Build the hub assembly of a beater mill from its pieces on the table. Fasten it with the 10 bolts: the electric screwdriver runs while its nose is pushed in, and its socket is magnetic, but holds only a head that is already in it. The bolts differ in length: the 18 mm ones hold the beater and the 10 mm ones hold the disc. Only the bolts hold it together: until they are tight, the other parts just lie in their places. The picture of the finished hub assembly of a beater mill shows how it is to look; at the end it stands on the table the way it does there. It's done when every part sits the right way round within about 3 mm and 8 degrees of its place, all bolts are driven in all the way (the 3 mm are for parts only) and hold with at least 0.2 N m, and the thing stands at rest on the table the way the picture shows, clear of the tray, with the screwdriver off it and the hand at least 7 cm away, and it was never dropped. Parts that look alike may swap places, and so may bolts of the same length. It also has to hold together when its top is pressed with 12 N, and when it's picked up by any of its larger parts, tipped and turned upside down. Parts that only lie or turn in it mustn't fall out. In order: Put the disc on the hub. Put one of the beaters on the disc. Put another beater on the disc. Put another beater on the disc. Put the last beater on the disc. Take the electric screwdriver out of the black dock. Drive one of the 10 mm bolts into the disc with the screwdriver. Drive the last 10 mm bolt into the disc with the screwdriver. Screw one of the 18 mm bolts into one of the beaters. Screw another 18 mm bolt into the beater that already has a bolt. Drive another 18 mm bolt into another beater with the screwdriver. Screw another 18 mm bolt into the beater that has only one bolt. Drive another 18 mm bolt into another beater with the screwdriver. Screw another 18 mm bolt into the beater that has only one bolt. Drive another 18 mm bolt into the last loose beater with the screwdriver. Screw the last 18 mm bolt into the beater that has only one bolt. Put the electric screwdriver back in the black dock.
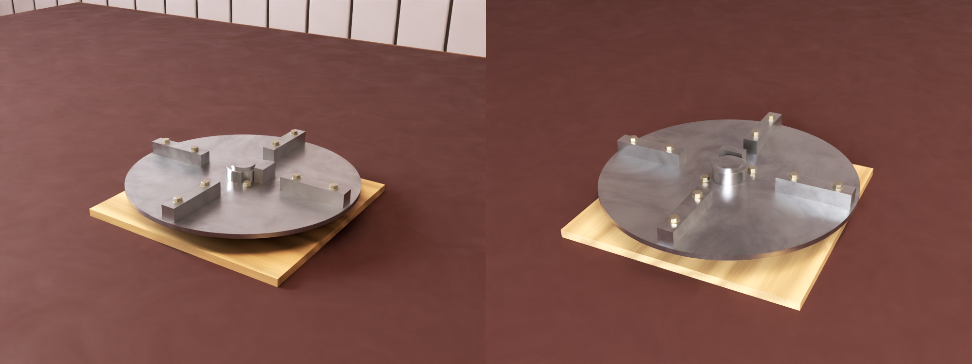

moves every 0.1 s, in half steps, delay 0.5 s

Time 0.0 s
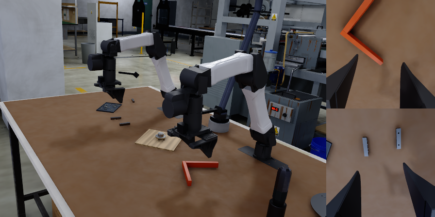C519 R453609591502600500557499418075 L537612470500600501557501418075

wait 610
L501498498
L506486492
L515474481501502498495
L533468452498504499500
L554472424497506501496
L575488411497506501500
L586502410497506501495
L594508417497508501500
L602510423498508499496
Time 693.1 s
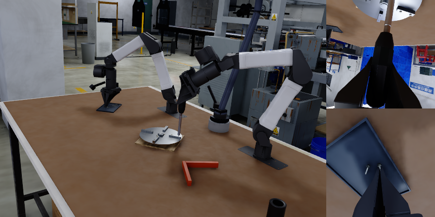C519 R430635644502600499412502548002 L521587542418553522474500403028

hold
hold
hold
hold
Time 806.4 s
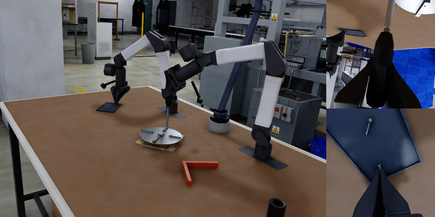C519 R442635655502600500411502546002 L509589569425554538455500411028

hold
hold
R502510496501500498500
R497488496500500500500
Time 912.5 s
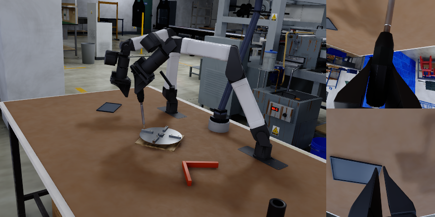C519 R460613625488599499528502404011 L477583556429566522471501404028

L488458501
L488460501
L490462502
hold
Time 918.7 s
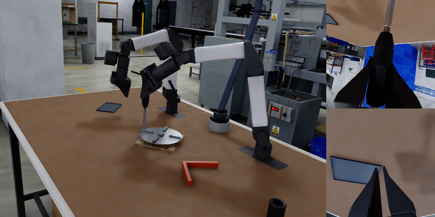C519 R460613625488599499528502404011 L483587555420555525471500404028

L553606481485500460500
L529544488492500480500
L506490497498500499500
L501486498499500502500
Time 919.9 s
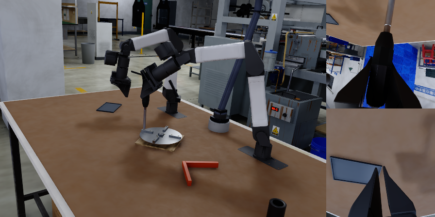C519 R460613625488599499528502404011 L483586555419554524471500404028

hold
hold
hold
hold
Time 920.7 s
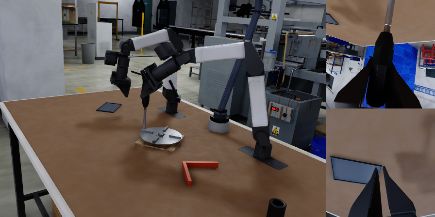C519 R460613625488599499528502404011 L483586555419554524471500404028

hold
hold
hold
hold
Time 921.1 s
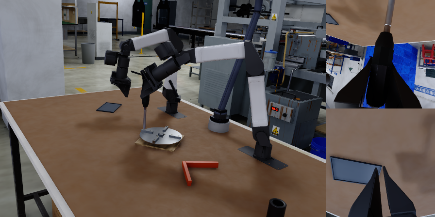C519 R460613625488599499528502404011 L483586555419554524471500404028

hold
hold
hold
hold
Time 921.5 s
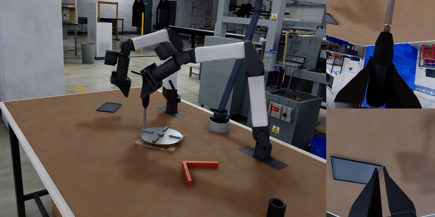C519 R460613625488599499528502404011 L483586555419554524471500404028

hold
L504494497498500499500
L516538491495500484500
L534588482493498467500
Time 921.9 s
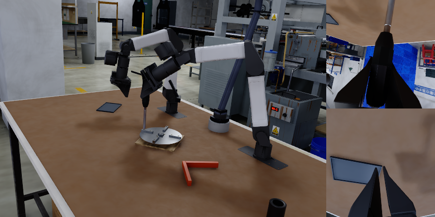C519 R460613625488599499528502404011 L483586555419554524471500404028

L548616478490498456500
L559634475486498450500
L561640476
L562642477
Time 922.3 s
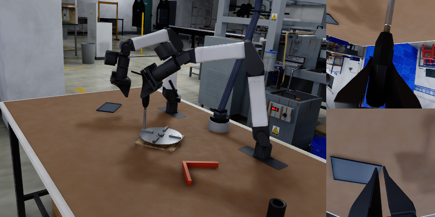C519 R460613625488599499528502404011 L483586555419554524471500404028

L563640475
hold
hold
hold
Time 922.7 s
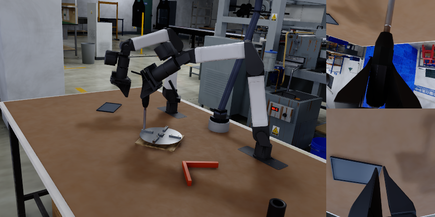C519 R460613625488599499528502404011 L483587555420555524471501404028

hold
hold
hold
hold
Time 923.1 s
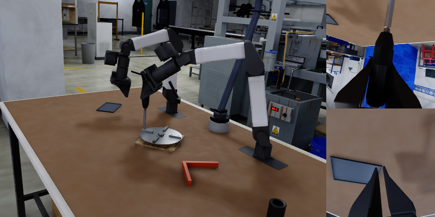C519 R460613625488599499528502404011 L484588555420554525471501404028

hold
hold
hold
hold
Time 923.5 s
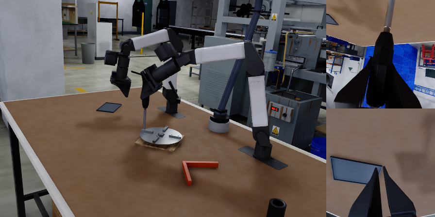C519 R460613625488599499528502404011 L484588555420554525471501404028

hold
hold
hold
hold
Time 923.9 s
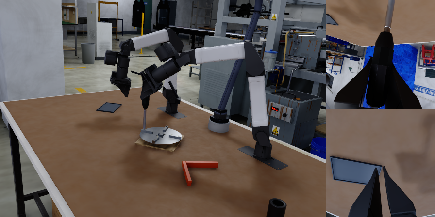C519 R460613625488599499528502404011 L484588555420554525471501404028

hold
hold
hold
hold
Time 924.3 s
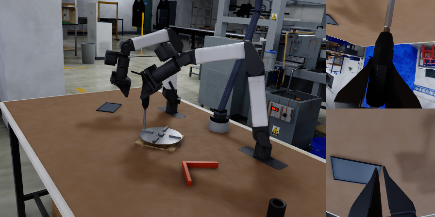C519 R460613625488599499528502404011 L484588555420554525471501404028

hold
hold
hold
hold
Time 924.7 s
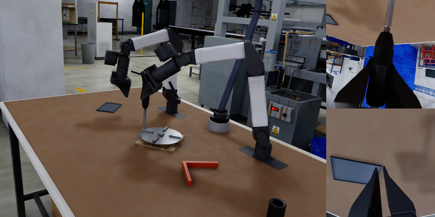C519 R460613625488599499528502404011 L484588555420554525471501404028

hold
hold
hold
hold
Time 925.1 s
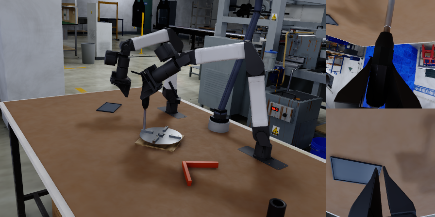C519 R460613625488599499528502404011 L484589555420554525471501404028

hold
hold
hold
hold
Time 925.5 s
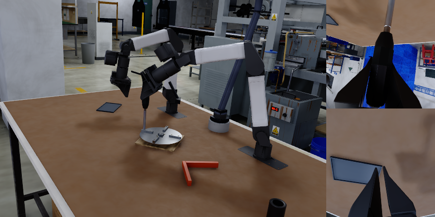C519 R460613625488599499528502404011 L484589555420554525471501404028

hold
hold
hold
hold
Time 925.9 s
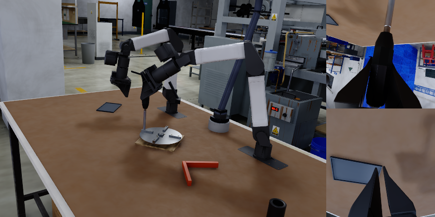C519 R460613625488599499528502404011 L484589555420554525471501404028

hold
hold
hold
hold
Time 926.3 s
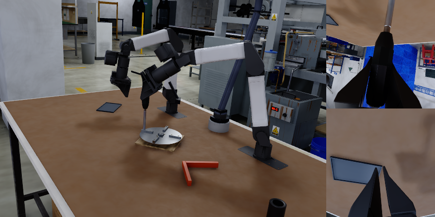C519 R460613625488599499528502404011 L484589555420554525471501404028

hold
hold
hold
hold
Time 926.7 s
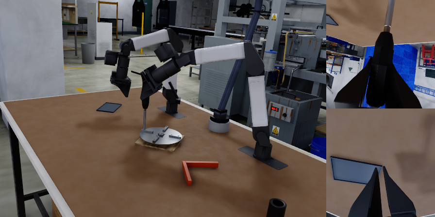C519 R460613625488599499528502404011 L484589555420554525471501404028

hold
hold
hold
hold
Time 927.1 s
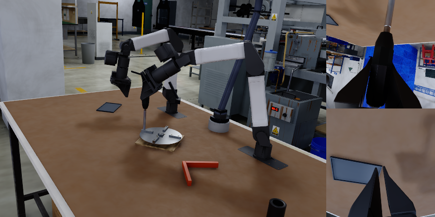C519 R460613625488599499528502404011 L484589555420554525471501404028

hold
hold
hold
hold
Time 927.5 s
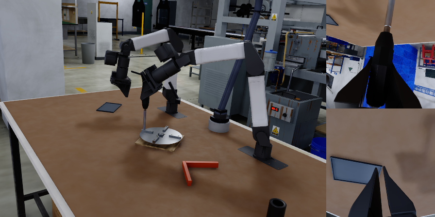C519 R460613625488599499528502404011 L484589555420554525471501404028

hold
hold
hold
hold
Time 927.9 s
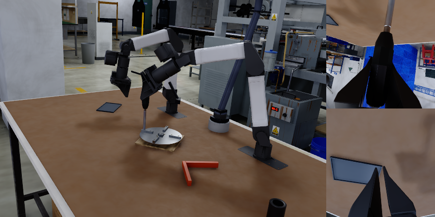C519 R460613625488599499528502404011 L484589555420554525471501404028

hold
hold
hold
hold
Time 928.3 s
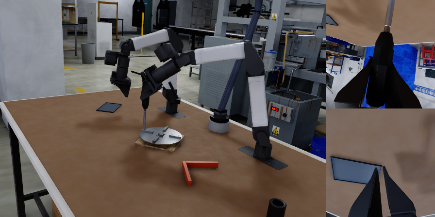C519 R460613625488599499528502404011 L484589555420554525471501404028

hold
hold
hold
hold
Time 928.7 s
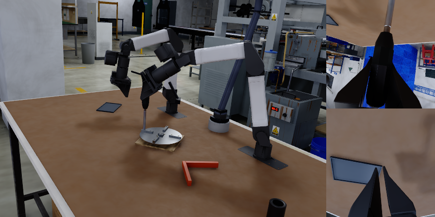C519 R460613625488599499528502404011 L484589555420554525471501404028

hold
hold
hold
hold
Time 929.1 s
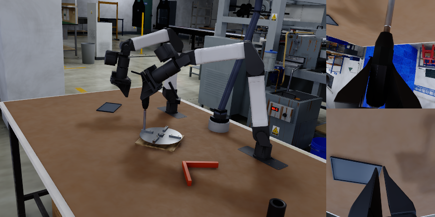C519 R460613625488599499528502404011 L484589555420554525471501404028

hold
hold
hold
hold
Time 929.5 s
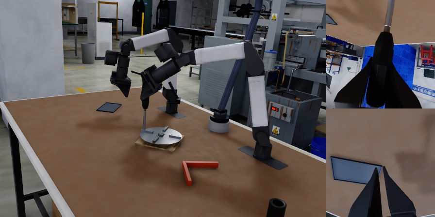C519 R460613625488599499528502404011 L483589555420554524472501404028

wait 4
L544592485486502463500
L512528499492504489500
L495492504495504502500
L492484502495504504500
L505514498494502494500
L528570490489502474500
L547608484485502460500
L560630482482502452500
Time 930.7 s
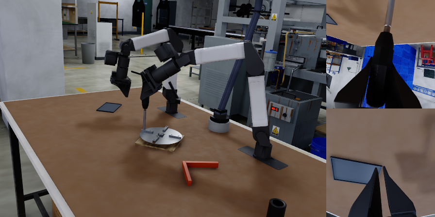C519 R460613625488599499528502404011 L483588555419554524472501404028

L564638478482502449500
L564640478
hold
hold
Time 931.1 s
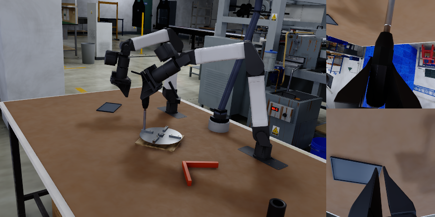C519 R460613625488599499528502404011 L483588555420554524471500404028

L565634480
hold
hold
hold
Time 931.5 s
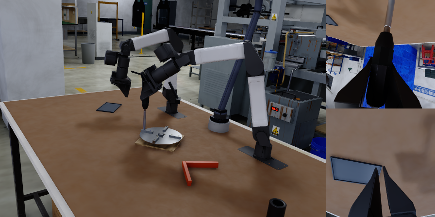C519 R460613625488599499528502404011 L484589555420555524472501404028

hold
hold
hold
hold
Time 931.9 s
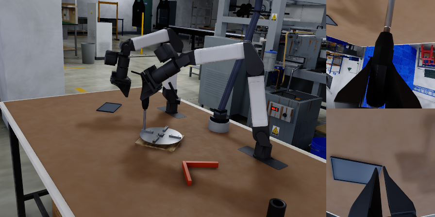C519 R460613625488599499528502404011 L484589555420555524472501404028

hold
hold
hold
hold
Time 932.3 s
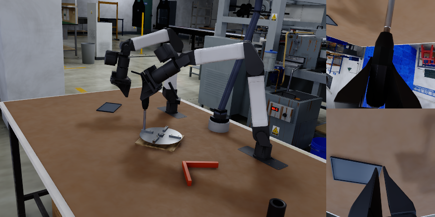C519 R460613625488599499528502404011 L484589555420555524472501404028

hold
hold
hold
hold
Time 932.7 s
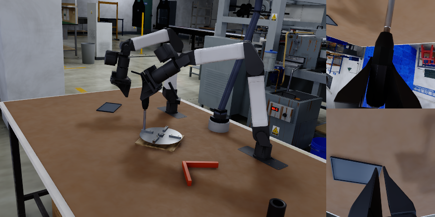C519 R460613625488599499528502404011 L484589555420555524472501404028

hold
hold
hold
hold
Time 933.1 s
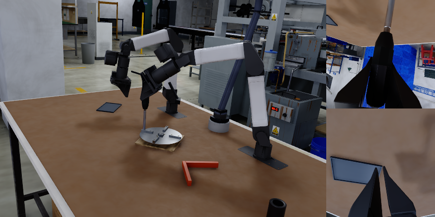C519 R460613625488599499528502404011 L484589555420555524472501404028

hold
hold
hold
hold
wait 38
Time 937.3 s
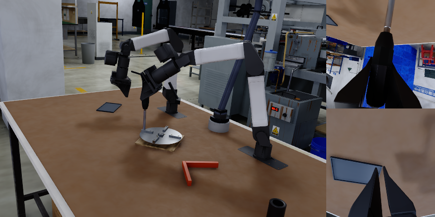C519 R460613625488599499528502404011 L484589555420555524471501404028

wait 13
L550592483485502465500
L524528493493502487500
L504464497500502509500
L485404503507504529500
L476362507511504542500
L469330511514502550500
L468334510
L468358505512500541500
L472390506511500531500
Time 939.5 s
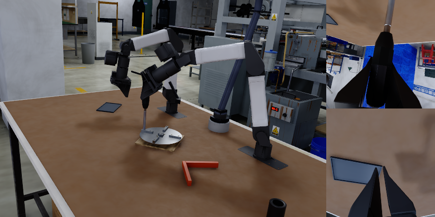C519 R460613625488599499528502404011 L483587555419553524472500404028

L481442501507498513500
L490452490506494506500
L486418479
L476408451505490512500
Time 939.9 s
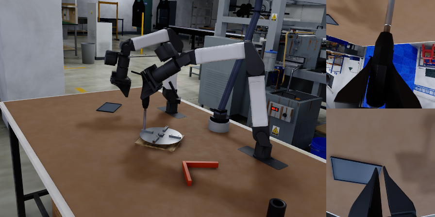C519 R460613625488599499528502404011 L483585555418552524471500404028

L468420415502482513500
L465442388501476512500
L464452376501474512500
L469450372500474513500
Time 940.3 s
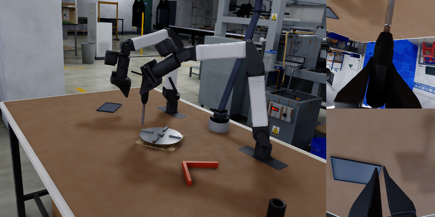C519 R460613625488599499528502404011 L482580554418551524473501404028

L477442372500472513500
L486438373499472515500
L490440374499474515500
L496448371499474515500
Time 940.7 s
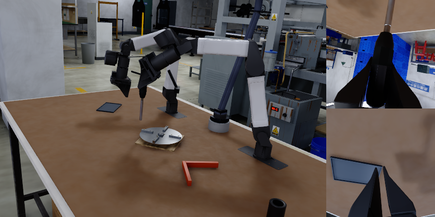C519 R460613625488599499528502404011 L479574540416552515483501402028

L503452368498472512500
L509452369498472512500
L511446372497472514500
L516444372495472513500
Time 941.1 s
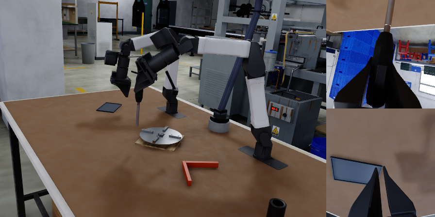C519 R460613625488599499528502404011 L477571518414552501499500400028

L519446376495472513500
L526448375495472513500
L536452374493472512500
L541452372493472512500
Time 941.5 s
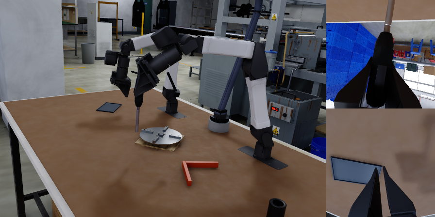C519 R460613625488599499528502404011 L480569497416552487515500401028

L543454373494472511500
L548450376493472512500
L552446381492472511500
L558446383492472511500
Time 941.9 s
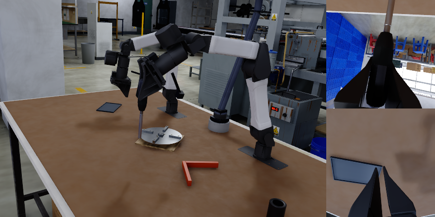C519 R460613625488599499528502404011 L485566476418552474531500405028

L563448386493472510500
L568452389491472509500
L575454393491472509500
L580454397491472509500
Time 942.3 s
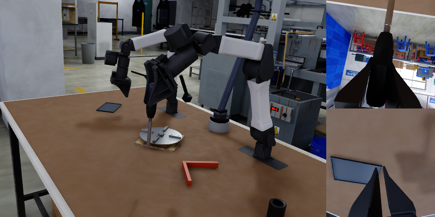C519 R460613625488599499528502404011 L494565456424552461546500411028

L583452399491472509500
L588452404488472510500
L592452404488472510500
L600452410489472508500
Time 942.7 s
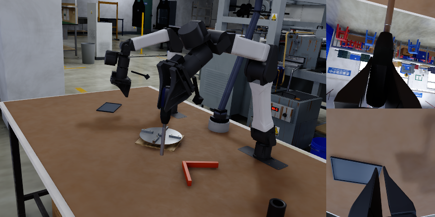C519 R460613625488599499528502404011 L505562438432552449560499420028

L607450419487472507500
L609450427487472507500
L611450432487472507500
L614448436486472506500
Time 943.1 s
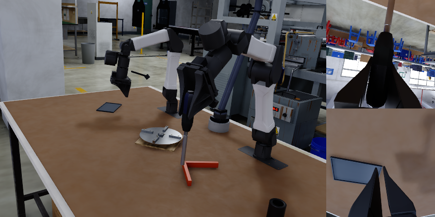C519 R460613625488599499528502404011 L520561422441552438572499431028

L617442438486472506500
L619436443484472505500
L620434449484472505500
L611446457484474505500
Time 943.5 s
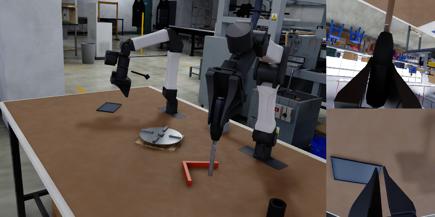C519 R460613625488599499528502404011 L538560409453553429583499444028

L597462470485478503500
L569472480485486503500
L541480490485492503500
L520474492
